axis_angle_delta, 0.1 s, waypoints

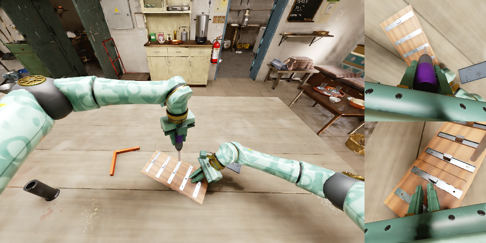R 388 -42 784, -23 68 -70, 95 32 0, 10. L 467 24 959, 0 -1 -100, 43 -90 0, 33. Base. Camera 163 2 1342, 73 2 -68, 2 -100 0

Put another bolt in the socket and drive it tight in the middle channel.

right position: 0.0 0.0 -0.5; rotation: -0.77 -0.61 0.20 0.4
left position: 0.1 0.0 0.1; rotation: 0.12 -0.01 0.99 0.8; gripper: 2.3
base: 0.0 0.0 0.0
